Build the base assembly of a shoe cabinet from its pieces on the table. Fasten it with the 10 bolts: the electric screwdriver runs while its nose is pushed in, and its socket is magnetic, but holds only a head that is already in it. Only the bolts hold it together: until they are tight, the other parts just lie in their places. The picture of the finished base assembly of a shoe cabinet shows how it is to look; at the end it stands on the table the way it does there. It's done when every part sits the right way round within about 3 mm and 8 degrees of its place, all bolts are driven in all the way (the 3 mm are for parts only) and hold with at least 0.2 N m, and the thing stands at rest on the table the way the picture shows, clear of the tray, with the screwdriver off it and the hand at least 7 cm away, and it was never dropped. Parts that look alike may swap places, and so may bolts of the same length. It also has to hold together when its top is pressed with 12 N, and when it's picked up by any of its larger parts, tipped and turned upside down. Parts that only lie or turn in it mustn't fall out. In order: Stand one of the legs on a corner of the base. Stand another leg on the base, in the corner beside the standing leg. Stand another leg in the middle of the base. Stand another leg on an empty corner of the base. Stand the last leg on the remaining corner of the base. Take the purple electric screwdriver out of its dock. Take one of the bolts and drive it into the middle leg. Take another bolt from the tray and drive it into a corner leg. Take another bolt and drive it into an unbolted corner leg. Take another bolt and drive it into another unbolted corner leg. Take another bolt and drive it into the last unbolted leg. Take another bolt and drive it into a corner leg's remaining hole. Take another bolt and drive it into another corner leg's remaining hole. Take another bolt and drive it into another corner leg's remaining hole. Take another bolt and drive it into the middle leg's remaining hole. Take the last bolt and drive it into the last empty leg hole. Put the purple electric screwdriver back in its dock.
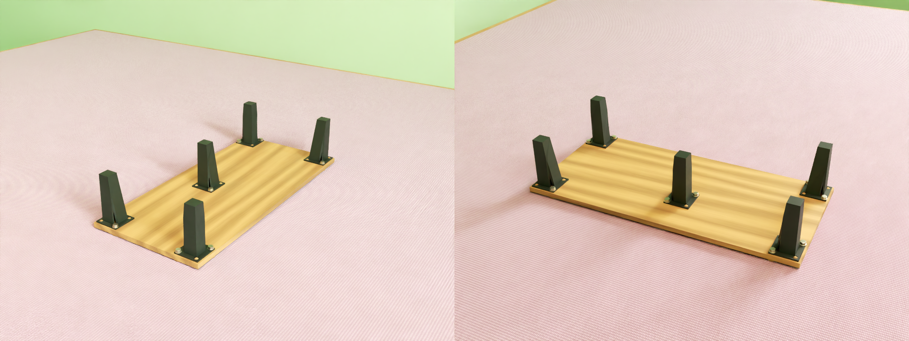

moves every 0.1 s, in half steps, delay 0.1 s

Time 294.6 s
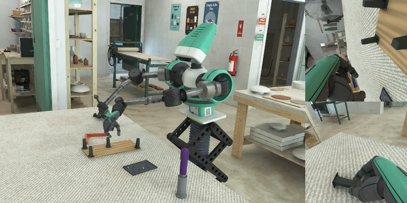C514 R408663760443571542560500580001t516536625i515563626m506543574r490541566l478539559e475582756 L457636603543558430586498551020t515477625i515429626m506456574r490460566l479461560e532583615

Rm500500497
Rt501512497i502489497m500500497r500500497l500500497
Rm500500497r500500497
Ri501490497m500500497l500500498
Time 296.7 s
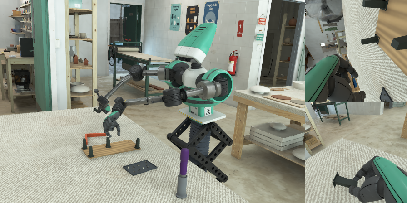C514 R408652760443571542560501580001t516538625i515562625m506545563r490543556l478542551e476576761 L457636603543558430586498551020t515477625i515429626m506456574r490460566l479461560e532583615

R500500500
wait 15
Ri502489497
hold
hold
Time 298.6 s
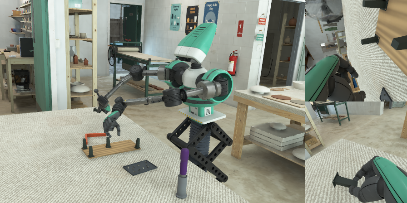C514 R408652760443571542560500580001t516538625i516562625m506545563r490543556l478542551e476576761 L457636603543558430586498551020t515477625i515429626m506456574r490460566l479461560e532583615

Rt500511496
hold
hold
hold
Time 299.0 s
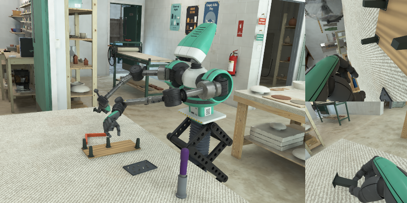C514 R408652760443571542560500580001t515538624i516562625m506545562r490543556l478542551e476576761 L457636603543558430586498551020t515477625i515429626m506456574r490460566l479461560e532583615

Rt501510496
hold
hold
hold
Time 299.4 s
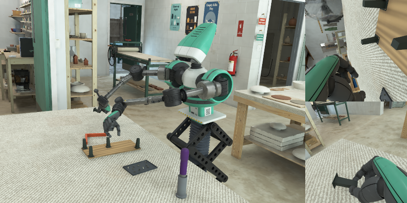C514 R408652760443571542560500580001t515538624i516562625m506545562r490543556l478542551e476576761 L457636603543558430586498551020t515477625i515429626m506456574r490460566l479461560e532583615

hold
hold
hold
Rt502511497
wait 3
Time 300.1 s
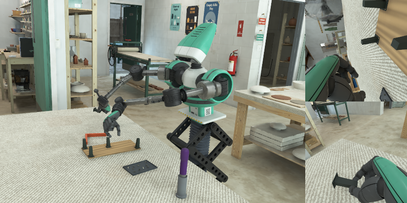C514 R408652760443571542560500580001t516538624i516562625m506545562r490543556l478542551e476576761 L457636603543558430586498551020t515477625i515429626m506456574r490460566l479461560e532583615

Rt501511496
hold
hold
hold
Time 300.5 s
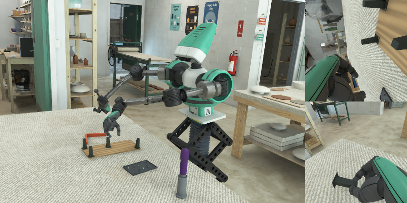C514 R408652760443571542560500580001t516538624i516562625m506545562r490543556l478542551e476576761 L457636603543558430586498551020t515477625i515429626m506456574r490460566l479461560e532583615

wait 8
R504498494498502498500
R507494484496508494500
R517492467490518488500
R530494447483530481500
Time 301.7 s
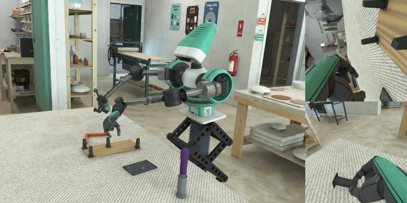C514 R409652758447573543563500577001t516538624i516562625m506545562r490543556l478542551e475576760 L457636604543558430586498551020t515477625i515429626m506456574r490460566l479461560e532583615

R540492435477538477500
R544488427475540475500
R544486425471542477500e493502462
R544488425469542479500
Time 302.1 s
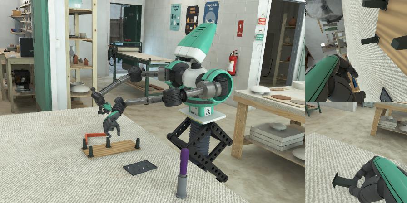C514 R418650744471587541581500558001t516538624i516562625m506545562r490543556l478542551e474577753 L457636603543558430586498551020t515477625i515429626m506456574r490460566l479461560e532583615

R544488427467542481500
R546488428465542483500
R548488430465544485500
R552490432464544489500e505500528
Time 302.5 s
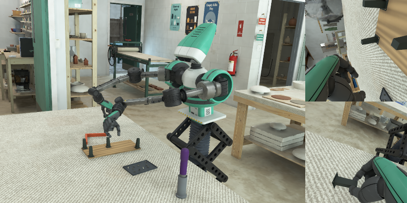C514 R430648726495597522596499528001t516538624i516562625m506545562r490543556l478542551e473579750 L457636603543558430586498551020t515477625i515429626m506456574r490460566l479461560e532583615

R554492432464542491500
R554494430462542493500
R552496430462544497500t502510497
R548494428462544499500
